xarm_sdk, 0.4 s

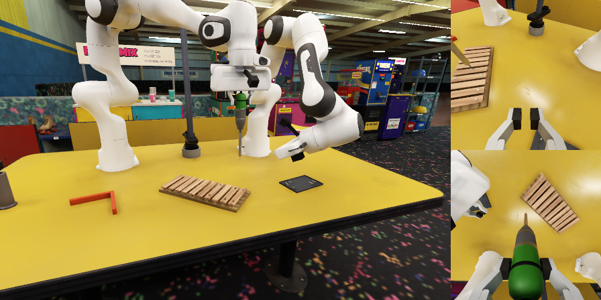R 447 104 332, -2 1 -100, 0 -100 -1, 36. L 456 258 145, -70 -53 -48, -60 80 0, 11. Camera 1155 -175 401, -91 29 -30, 30 95 1
right.set_servo_cartesian([447.5, 103.6, 331.7, -179.2, 1.1, 0.2])
right.set_gripper_position(383)
left.set_servo_cartesian([455.6, 257.6, 144.6, -179.9, -61.6, -143.1])
left.set_gripper_position(116)

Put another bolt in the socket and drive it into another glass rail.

right.set_servo_cartesian([442.2, 26.7, 307.5, -179.6, 1.2, 0.1])
right.set_gripper_position(1)
left.set_servo_cartesian([454.8, 261.0, 151.9, -180.2, -49.9, -169.7])
